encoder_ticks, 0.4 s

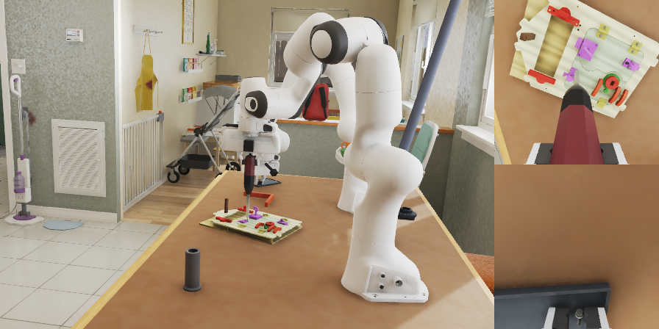R joints -34 28 7 138 13 13 1, 493 -586 17, 8 7 -99, 66 74 11, 12. L joints -28 9 71 129 -11 47 -40, 450 5 240, 0 -2 -100, -100 0 0, 34. Camera 208 1623 590, 15 -96 -22, -99 -16 4
1656,2369,2124,3615,2192,2192,2059,12,1728,2150,2855,3521,1926,2588,1590,34

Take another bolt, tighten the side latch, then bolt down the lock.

1725,2354,2059,3602,2150,2228,2115,12,1728,2150,2856,3518,1927,2593,1589,0
